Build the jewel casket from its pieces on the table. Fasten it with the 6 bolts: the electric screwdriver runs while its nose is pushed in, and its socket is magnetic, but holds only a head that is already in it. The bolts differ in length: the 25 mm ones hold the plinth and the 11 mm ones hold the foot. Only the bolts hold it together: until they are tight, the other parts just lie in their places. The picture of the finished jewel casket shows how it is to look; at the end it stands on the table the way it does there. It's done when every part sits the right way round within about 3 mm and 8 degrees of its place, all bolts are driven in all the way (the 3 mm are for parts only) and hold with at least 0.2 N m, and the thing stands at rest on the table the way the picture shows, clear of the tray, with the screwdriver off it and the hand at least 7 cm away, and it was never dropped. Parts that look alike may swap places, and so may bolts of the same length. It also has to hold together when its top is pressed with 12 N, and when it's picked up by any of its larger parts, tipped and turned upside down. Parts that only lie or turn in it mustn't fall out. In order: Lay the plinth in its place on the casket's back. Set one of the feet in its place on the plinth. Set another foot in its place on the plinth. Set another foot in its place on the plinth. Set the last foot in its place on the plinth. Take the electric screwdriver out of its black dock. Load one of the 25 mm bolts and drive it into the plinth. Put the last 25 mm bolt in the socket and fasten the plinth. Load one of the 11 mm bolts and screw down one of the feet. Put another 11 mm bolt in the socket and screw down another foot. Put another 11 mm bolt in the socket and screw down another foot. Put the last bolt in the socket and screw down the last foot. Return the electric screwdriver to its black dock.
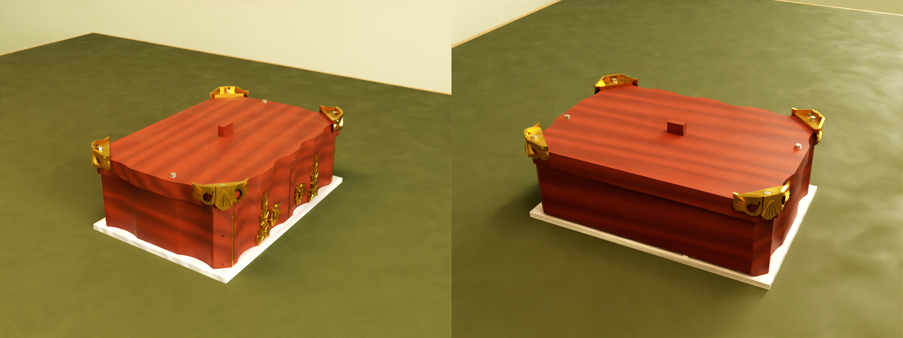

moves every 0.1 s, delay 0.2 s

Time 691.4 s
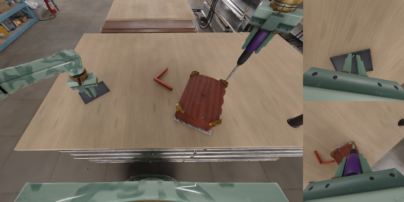C556 R593565351500600501579501438034e613511282 L423625344500600501402500480012e385554283 E500556

hold
hold
R500499499
hold
R501500499
R500500499
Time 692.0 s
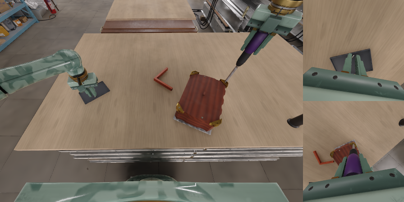C556 R592566351500600501579501439034e613512282 L423625344500600501402500480012e385554283 E500556

R500500499
hold
R500499499
R500499500
R499499500
